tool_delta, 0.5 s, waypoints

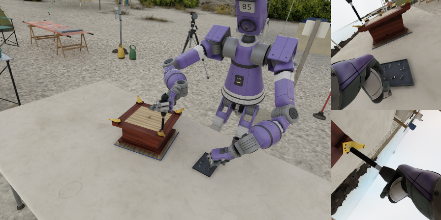R -30 470 840, -93 7 -36, 36 7 -93, 0, tips 12 50 118, 20 32 117, 6 41 73, -10 38 71. L 306 737 800, 4 99 17, 97 -1 -22, 3, tips 18 -34 107, 18 -60 108, 7 -43 74, -10 -40 66. Base. Camera 763, 4 49 87, 100 -7 0

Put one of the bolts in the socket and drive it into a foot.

R507500501500501500500t517520488i502490493m500501497r500501494 L500500500500500500499t500500500i500500500m500500499r500500500 B500500500
